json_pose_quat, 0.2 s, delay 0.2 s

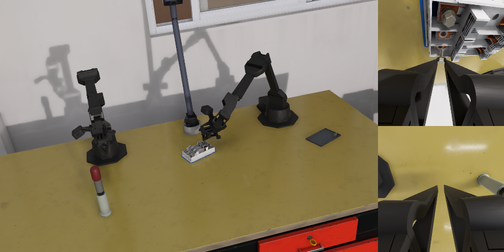R 353 -454 189, 0 0 -100, 100 4 0, 9. L 195 21 57, -47 -41 -78, 44 -88 20, 10. Camera 1875 -343 1095, -86 15 -49, 23 97 -10
{"right": {"position": [0.353, -0.454, 0.189], "rotation": [0.001, 0.692, 0.722, 0.002], "gripper": 0.009}, "left": {"position": [0.195, 0.021, 0.057], "rotation": [0.163, 0.926, 0.186, -0.285], "gripper": 0.010}}

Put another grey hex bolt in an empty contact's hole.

{"left": {"position": [0.195, 0.021, 0.054], "rotation": [0.162, 0.926, 0.187, -0.285], "gripper": 0.000}}
